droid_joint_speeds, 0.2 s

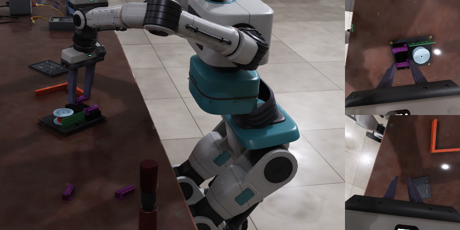R joints 112 62 -97 98 -78 101 -69, 451 -345 127, 1 -1 -100, 96 28 0, 32. L joints 117 20 -117 88 -64 65 5, 514 53 70, 10 -15 -98, 80 60 -1, 50. Torso joints 200. Base. Camera 589 1675 758, -20 -88 -42, -98 21 4

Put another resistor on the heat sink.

[0.00, 0.00, 0.00, 0.00, 0.00, 0.00, 0.00, 0.75, -0.03, 0.00, -0.02, 0.03, -0.03, -0.04, 0.03, 0.70, 0.000, 0.000, 0.000, 0.00]
